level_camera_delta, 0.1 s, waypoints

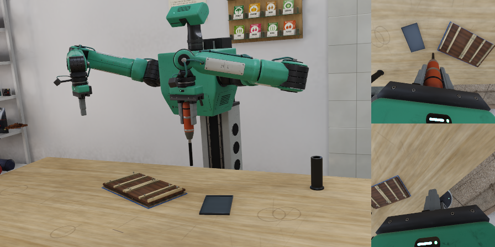R -464 255 1704, 0 100 1, -49 0 87, 0. L -10 256 1341, -1 100 1, -80 -1 60, 34. Base. Camera 528, -1 19 98, 100 8 0

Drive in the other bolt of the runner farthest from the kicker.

R500500501 L500499500500500500466 B500500417
